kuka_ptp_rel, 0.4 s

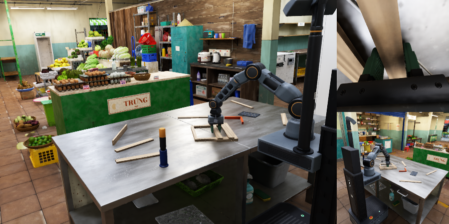R joints -17 50 87 0 43 49, 556 148 781, 0 -1 -100, 54 84 -1, 37. Torso joints 455. Base. Camera -688 1337 1415, 80 -53 -28, -56 -83 -4

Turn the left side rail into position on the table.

PTP_REL {A1 -0.18, A2 -1.09, A3 0.49, A4 0.06, A5 0.51, A6 1.19}
GRIP(1.1)
